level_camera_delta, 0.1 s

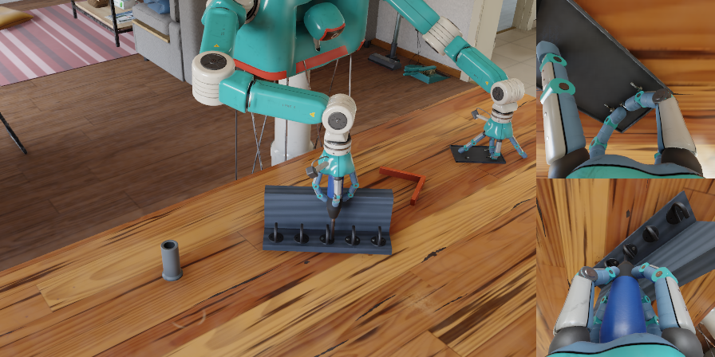R 153 795 1162, 1 100 -1, -3 1 100, 28, tips 0 -20 123, 20 0 122, 0 21 123, -22 0 122. L 683 940 1594, 0 100 0, 14 0 99, 4, tips 0 9 111, 95 0 110, 0 -9 111, -92 0 112. Base. Camera 1702, 0 54 84, 100 0 0

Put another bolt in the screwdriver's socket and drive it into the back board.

R500502500500500500485t500532477i459503466m501458466r540503468 L500502500500500500501t500500500i502500498m500500500r496500496 B500500500
